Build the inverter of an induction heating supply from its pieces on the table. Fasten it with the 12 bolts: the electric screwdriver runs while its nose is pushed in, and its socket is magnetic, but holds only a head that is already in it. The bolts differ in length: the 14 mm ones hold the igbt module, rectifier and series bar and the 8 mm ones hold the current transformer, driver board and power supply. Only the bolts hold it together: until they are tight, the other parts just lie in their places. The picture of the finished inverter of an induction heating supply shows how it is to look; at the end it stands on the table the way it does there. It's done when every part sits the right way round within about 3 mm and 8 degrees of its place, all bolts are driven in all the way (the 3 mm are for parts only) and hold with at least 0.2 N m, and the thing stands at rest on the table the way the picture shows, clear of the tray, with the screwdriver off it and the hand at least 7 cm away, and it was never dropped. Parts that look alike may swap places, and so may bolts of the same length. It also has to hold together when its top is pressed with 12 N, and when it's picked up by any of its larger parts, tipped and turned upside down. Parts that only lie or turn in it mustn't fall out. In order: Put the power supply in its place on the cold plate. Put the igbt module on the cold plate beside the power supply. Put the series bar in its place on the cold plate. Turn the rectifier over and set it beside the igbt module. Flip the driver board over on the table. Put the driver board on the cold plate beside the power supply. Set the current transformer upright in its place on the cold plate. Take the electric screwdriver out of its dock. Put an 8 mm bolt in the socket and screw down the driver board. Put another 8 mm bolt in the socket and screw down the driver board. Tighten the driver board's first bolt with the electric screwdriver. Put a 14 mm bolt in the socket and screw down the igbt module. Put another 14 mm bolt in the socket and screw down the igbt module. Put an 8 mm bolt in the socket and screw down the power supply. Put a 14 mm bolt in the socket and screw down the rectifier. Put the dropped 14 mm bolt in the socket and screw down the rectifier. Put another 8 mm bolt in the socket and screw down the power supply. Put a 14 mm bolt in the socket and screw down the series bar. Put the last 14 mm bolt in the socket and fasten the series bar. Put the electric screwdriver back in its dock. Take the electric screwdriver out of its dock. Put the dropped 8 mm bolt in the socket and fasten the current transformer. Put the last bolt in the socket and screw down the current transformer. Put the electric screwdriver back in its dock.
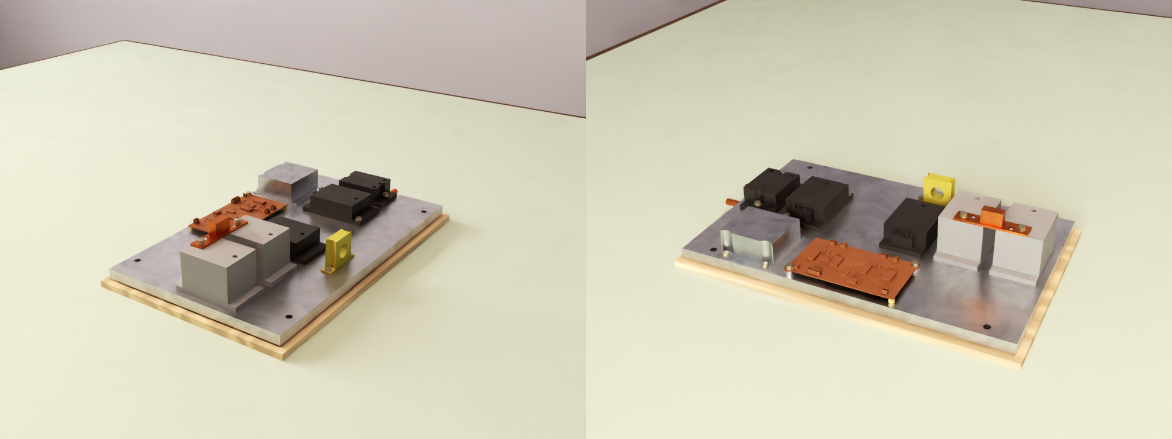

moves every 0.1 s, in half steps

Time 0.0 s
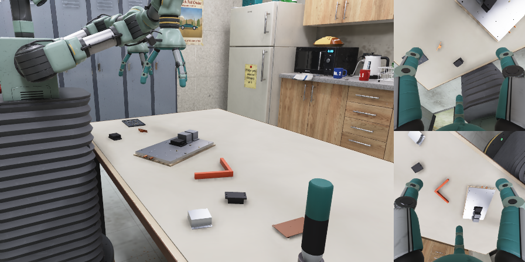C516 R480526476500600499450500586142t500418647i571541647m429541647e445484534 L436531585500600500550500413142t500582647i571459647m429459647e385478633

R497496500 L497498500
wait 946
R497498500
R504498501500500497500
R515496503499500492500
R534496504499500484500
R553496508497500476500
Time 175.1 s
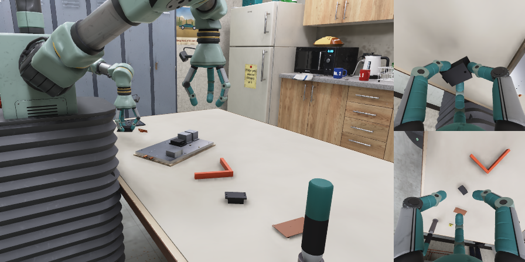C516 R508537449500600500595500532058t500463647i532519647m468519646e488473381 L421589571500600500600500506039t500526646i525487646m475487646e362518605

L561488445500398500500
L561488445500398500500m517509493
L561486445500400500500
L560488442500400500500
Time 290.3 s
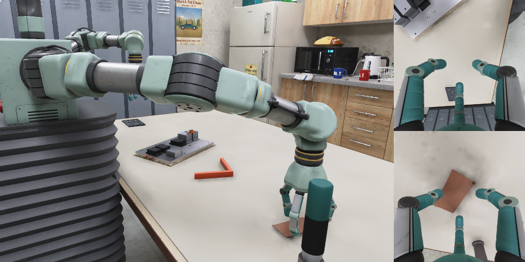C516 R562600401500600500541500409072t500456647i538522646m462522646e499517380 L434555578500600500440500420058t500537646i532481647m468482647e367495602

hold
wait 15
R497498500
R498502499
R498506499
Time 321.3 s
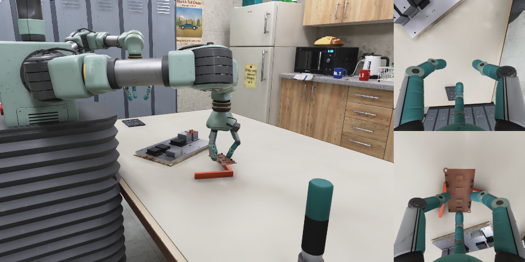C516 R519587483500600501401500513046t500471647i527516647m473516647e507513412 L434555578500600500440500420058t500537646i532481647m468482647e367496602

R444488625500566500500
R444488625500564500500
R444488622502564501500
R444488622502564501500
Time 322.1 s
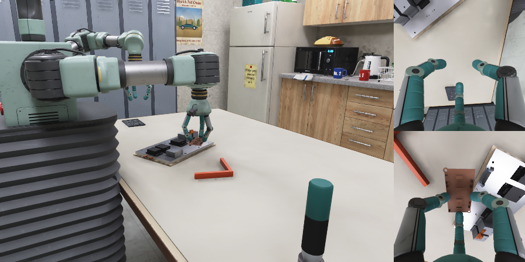C516 R502584523500600501433499574046t500471647i527516647m473516647e503516449 L434556578500600500440500420058t500537646i532481647m468482647e367496602

R451498605502556501500
R459508586502548501500
R469520569503538500500
R478532546501526498500
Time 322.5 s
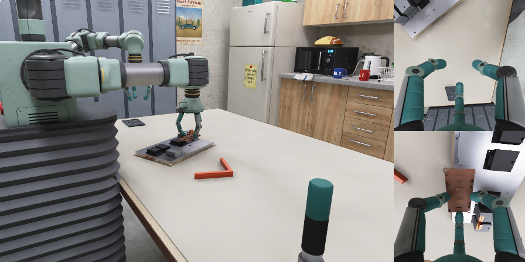C516 R496586536499600501452499588045t500471647i527516647m473516647e496519464 L434556579500600500440500420058t500537646i532481647m468482647e367496602

R486542527501516498500
R492546511
R495542504
R498534499
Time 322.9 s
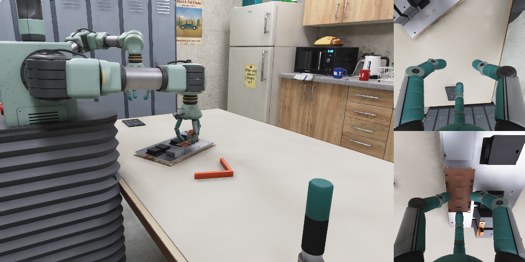C516 R494593540500600501459499591045t500471647i527516647m473516647e494524468 L434555578500600500440500420058t500537646i532481647m468482647e367496602

R498524499
R498514499
hold
hold
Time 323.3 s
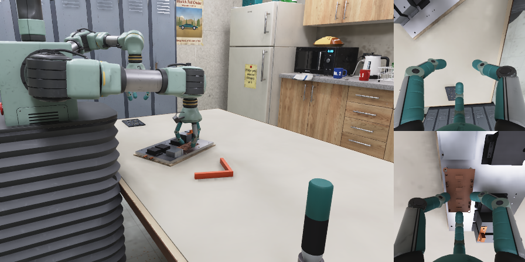C516 R494596540500600502459499591045t500471647i527516647m473516647e493526469 L434555578500600500440500420058t500537646i532481647m468482647e367496602

R500498497
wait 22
R500500497
hold
R501504496499500502500
R502506494
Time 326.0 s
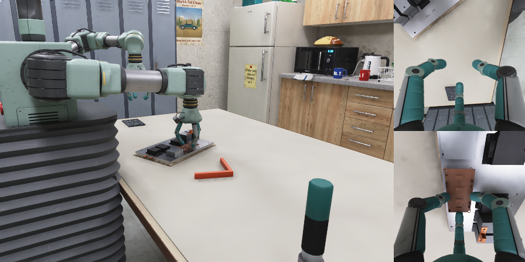C516 R494597540500600502459499591045t500471647i527516647m473516647e493527469 L434555578500600500440500420058t500537646i532481647m468482647e367496602

R502506494
R501506496
hold
hold
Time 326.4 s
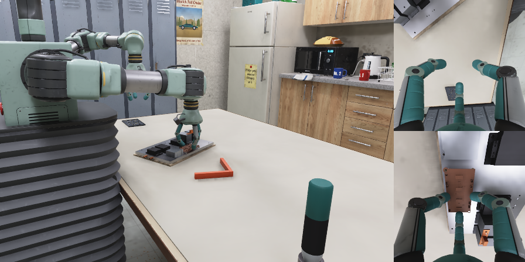C516 R495598540499600501459499591045t500471647i527516647m473516647e493528469 L434555578500600500440500420058t500537646i532481647m468482647e367496602

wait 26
R500498497
R500500497501500498500
hold
hold
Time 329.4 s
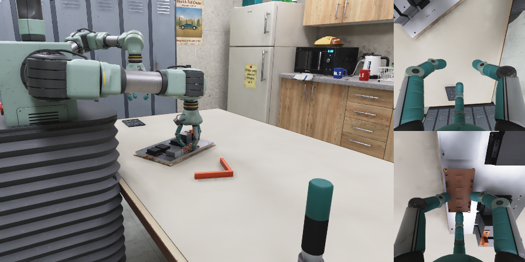C516 R495599540500600501459499591045t500471647i527516647m473516647e493528469 L434556578500600500440500420058t500537646i532481647m468482647e367496602

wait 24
Rt500504499
Rt500503499i496497498m504498498
Ri496497499m504498499
Rt500500499i498499499m502499499
Rt500496500i502501500m498501500
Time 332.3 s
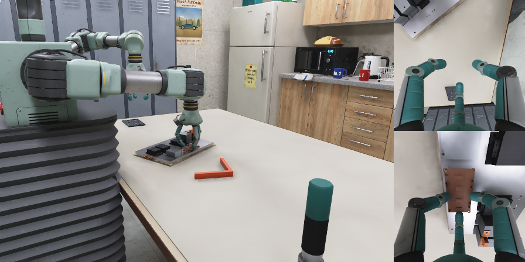C516 R495599540500600501459499591046t500471646i527516647m473516647e493528469 L434555578500600500440500420058t500537646i532481647m468482647e367496602

Rt500492500i505503500m495503500
Rt500492500i506503500m494504500
Rt500495500i504502500
hold
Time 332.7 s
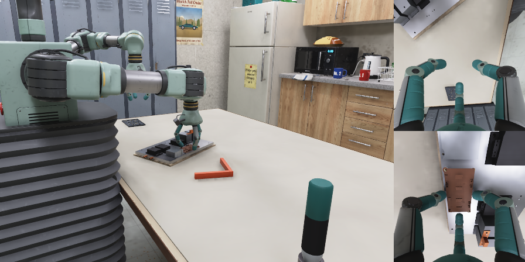C516 R495599540500600501459499591059t500462646i532519647m468519647e493528469 L434555578500600500440500420058t500537646i532481647m468482647e367496602

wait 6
R498494496
R498490496
R498480496
R500468497
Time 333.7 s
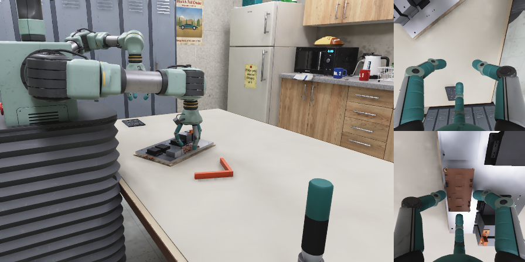C516 R495598539500600501459499591060t500462646i533519647m467519646e493527468 L434556578500600500440500420058t500537646i532481647m468482647e367496602

R500454497
R500442497
R500434497
R500430497
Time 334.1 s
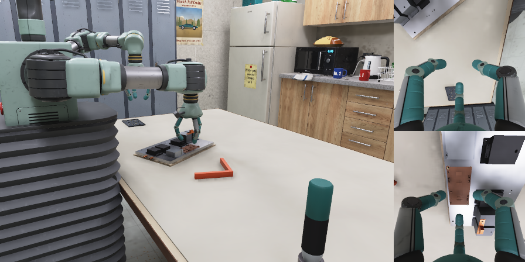C516 R495590539500600501459499591060t500462646i533519647m467519646e494522468 L434556578500600500440500420058t500537646i532481647m468482647e367496602

R500440497
R498452499
R498470496
hold
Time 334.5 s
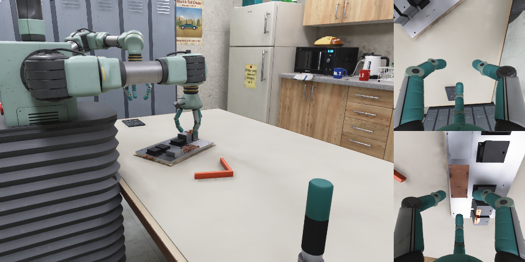C516 R495582540500600501459499591060t500462646i533519647m467519646e494517468 L434555578500600500440500420058t500537646i532481647m468482647e367496602

hold
hold
hold
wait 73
B500496500
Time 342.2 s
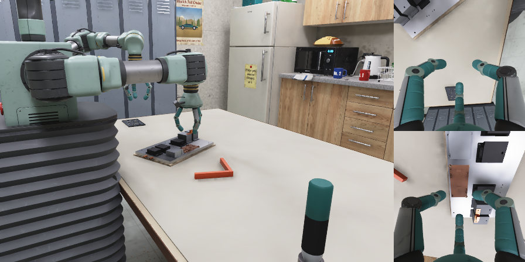C516 R495581539500600501459499591060t500462646i533519647m467519646e494517468 L434556578500600500440500420058t500537646i532481647m468482647e367496602

B500487500
B500475500
B500462500
B500451500
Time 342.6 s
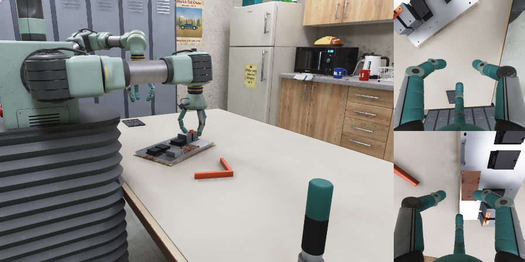C516 R501581529500600501459499591060t500462646i533519647m467519646e499517459 L439556568500600500440500420058t500537646i532481647m468482647e373496594

B499442500
B499437500
B500435500
B500435500
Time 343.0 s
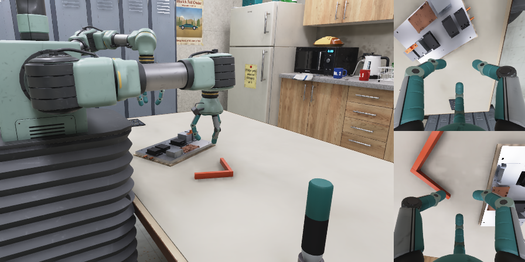C516 R512581508500600502459499591060t500462646i533519647m467519646e512517437 L451555547500600500440500420058t500537646i532481647m468482647e385496571

B500438500
B500444500
B500452499
B499463499
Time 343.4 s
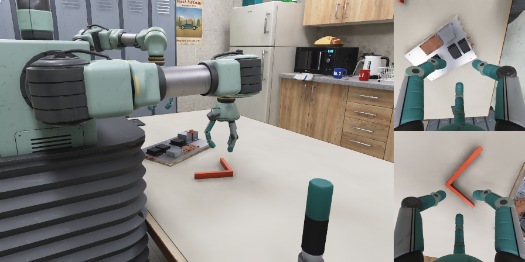C516 R525581485500600502459498591060t500462646i533519647m467519646e523517416 L465555525499600501440500420058t500537646i532481647m468482647e397496551

B500475500
B500488500
hold
hold
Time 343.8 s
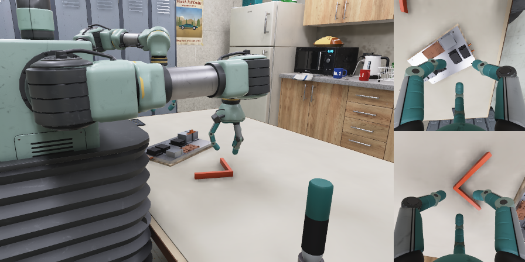C516 R527581482500600501459499591060t500462646i533519647m467519646e527517410 L466555521500600500440500420058t500537646i532481647m468482647e400496545

hold
hold
hold
hold
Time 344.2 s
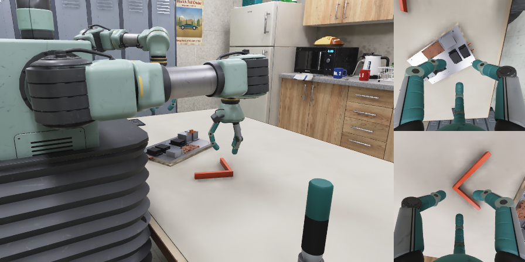C516 R527581482500600501459499591060t500462646i533519647m467519646e527517410 L466555521500600500440500420058t500537646i532481647m468482647e400496545

R498498499
hold
hold
hold
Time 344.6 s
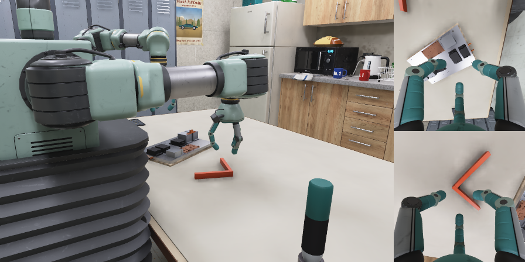C516 R527582482500600501459499591060t500462646i533519647m467519646e527517411 L466556521500600500440500420058t500537646i532481647m468482647e400496545

hold
hold
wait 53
Ri499500500
R501498491500496500500t500509500i492495500m508495500
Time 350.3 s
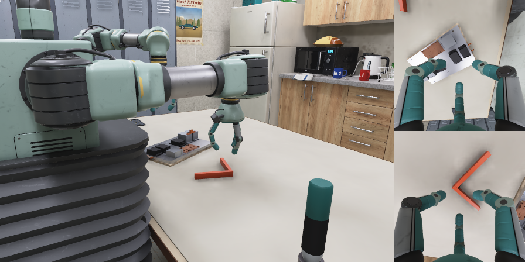C516 R527582482500600501459499591060t500462646i533519647m467519646e527517410 L466555521500600500440500420058t500537646i532481647m468482647e400496545

R505498482500488500500t500504499i495497499m505497499
R512498465500476500500t500515496i481489493m519489493
R518498447500460500500t500526489i468482482m532482482
R528500425500442500500t500530485i465480476m536479476
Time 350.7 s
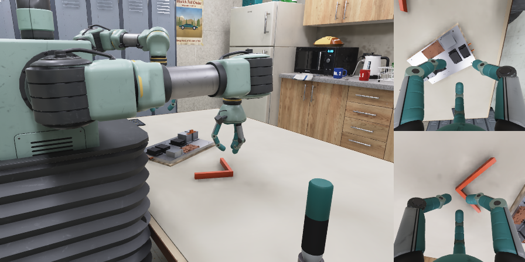C516 R528582479500600501452499588032t500474644i520511643m480512643e529516407 L466556521500600500440500420058t500537646i532481647m468482647e400496545

R536500403501426498500t500522489i476486484m525486484
R543500386501414498500t500482509i519512512m482512512
R547500377500406500500t500482510
R548502372500402500500
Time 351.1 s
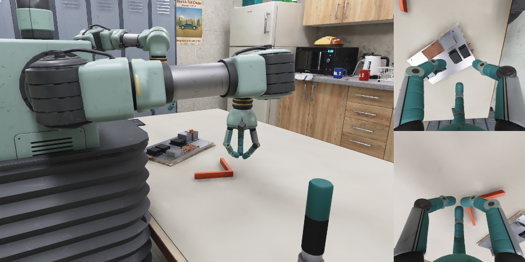C516 R536582462500600502418499557022t500479645i516508643m485508643e536514391 L466555521500600500440500420058t500537646i532481647m468482647e400496545

R549502371500400500500t500494502
R550502369498398499500
R550502369498398499500
R550502369498398499500
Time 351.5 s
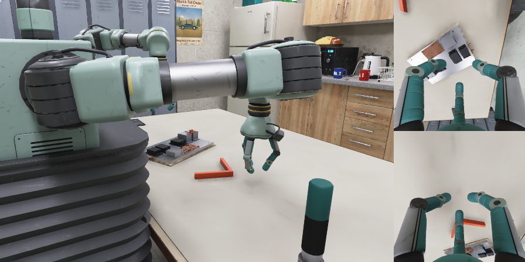C516 R544583442500600501400500505038t500473647i524513646m477513646e539511372 L466555521500600500440500420058t500537646i532481647m468482647e400496545

R550504369500398500500
R549504368500398500500
R549502368500398500500
R549502368498398499500
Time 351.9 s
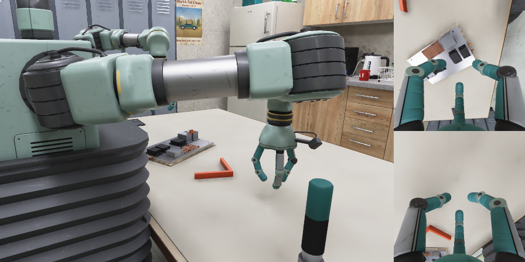C516 R552584421500600501413501451038t500473647i524513646m477513646e539508353 L466555521500600500440500420058t500537646i532481647m468482647e400496545

R551502372498398499500
R550504374498398499500
R550504374500398500500
R548504372500398500500
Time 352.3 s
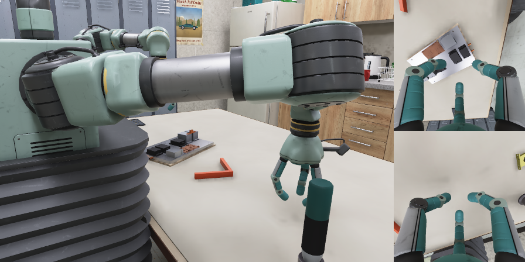C516 R559584404500600501446501416038t500473647i524513646m477513646e536507337 L466555521500600500440500420058t500537646i532481647m468482647e400496545

R548504372500398500500
R548506372498400499500
R548508375498400499500
R543512386498410499500
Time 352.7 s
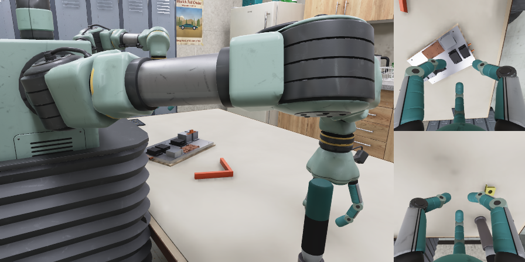C516 R569586381500600500504500400038t500473647i524513646m477513646e531507324 L466555521500600500440500420058t500537646i532481647m468482647e400496545

R537518402500420500500
R530528423500438500500
R520538443498454499500
R512544465498472499500
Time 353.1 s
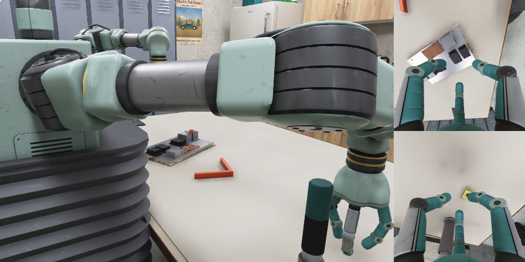C516 R574589368500600500539500408038t500473647i524513646m477513646e528510318 L466555521500600500440500420058t500537646i532481647m468482647e400496545

R505544482498484499500
R500536493
R498526499
R497516500
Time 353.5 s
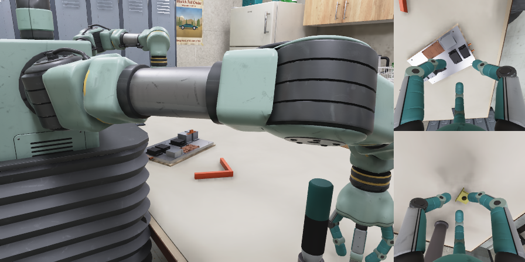C516 R575597365500600499547500412038t500473647i524513646m477513646e528513318 L466555521500600500440500420058t500537646i532481647m468482647e400496545

hold
hold
hold
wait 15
R497502500
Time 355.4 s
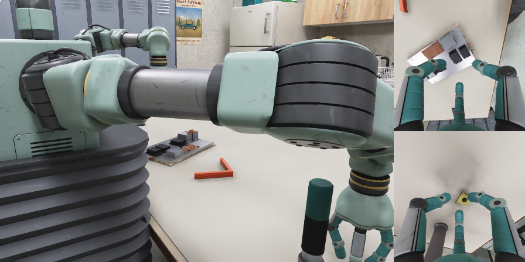C516 R575598365500600500547499412038t500473647i524513646m477513646e528513318 L466555521500600500440500420058t500537646i532481647m468482647e400496545

R497506500
R497510500502500501500
R497512500
R499512502
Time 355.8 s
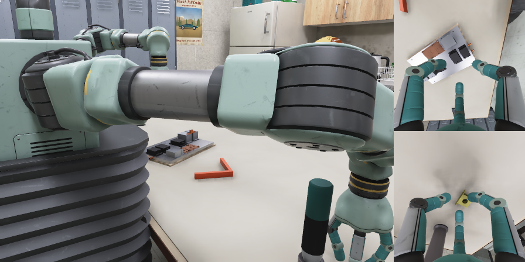C516 R575599365500600500547500412038t500473647i524513646m477513646e529514318 L466555521500600500440500420058t500537646i532481647m468482647e400496545

R499512502
R500512500
R498512499
R498510499
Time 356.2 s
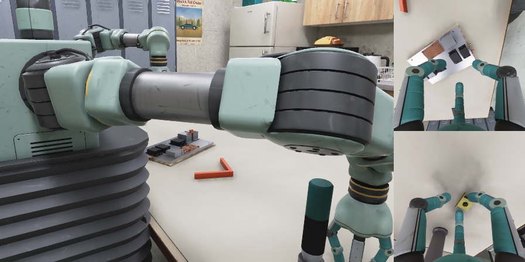C516 R575602365500600500547500412038t500473647i524513646m477513646e529515319 L466555521500600500440500420058t500537646i532481647m468482647e400496545

R497508500
R497506500
R497504500
R497504500
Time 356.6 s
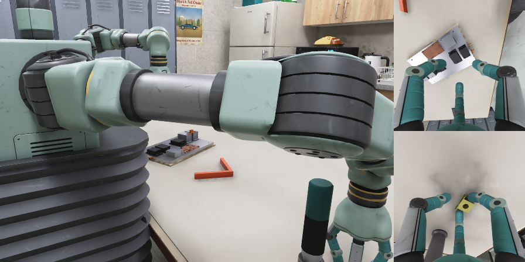C516 R575604365500600500547500412038t500473647i524513646m477513646e529516319 L466555521500600500440500420058t500537646i532481647m468482647e400496545

Re506498509
R498504499 Le504500501
Re505498511
R498506499
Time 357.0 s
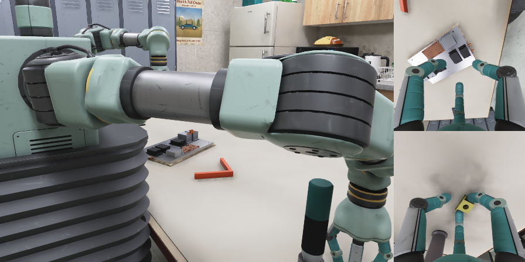C516 R575604365500600500547500412038t500473646i523513646m476514646e529516320 L466555521500600500440500420058t500537646i532481647m468482647e400496545

R498498499 L500496500e504496501
Ri501501501e502502504
Rm499500501 L501494498
hold
